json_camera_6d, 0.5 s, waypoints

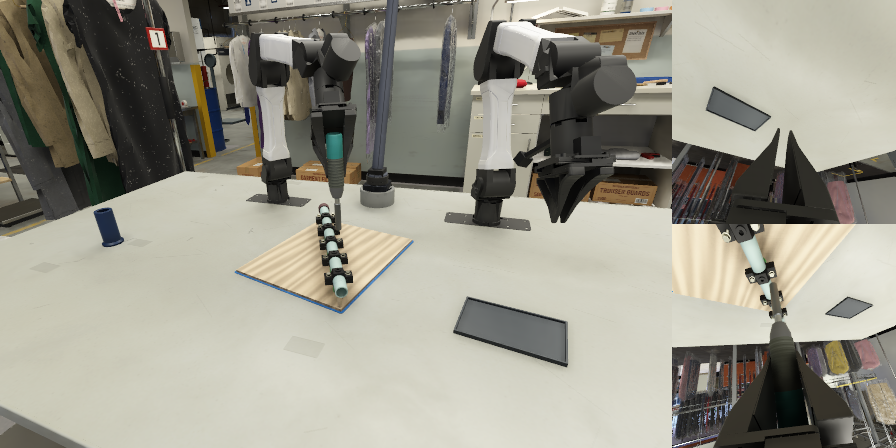R -1 -101 695, 9 93 -37, 100 -8 5, 31. L 376 -13 612, 2 100 -2, 100 -2 -7, 12. Camera 381, -4 -91 -41
{"right": {"position": [-0.001, -0.101, 0.695], "rotation": [-0.021, 0.370, 0.929, 0.996, -0.075, 0.052], "gripper": 0.031}, "left": {"position": [0.376, -0.013, 0.612], "rotation": [0.068, 0.017, 0.998, 0.998, -0.021, -0.067], "gripper": 0.012}}

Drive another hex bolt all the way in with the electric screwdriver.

{"right": {"position": [-0.014, -0.108, 0.712], "rotation": [-0.001, 0.338, 0.941, 0.994, -0.099, 0.037], "gripper": 0.021}, "left": {"position": [0.376, -0.013, 0.611], "rotation": [0.069, 0.016, 0.997, 0.997, -0.019, -0.069], "gripper": 0.013}}
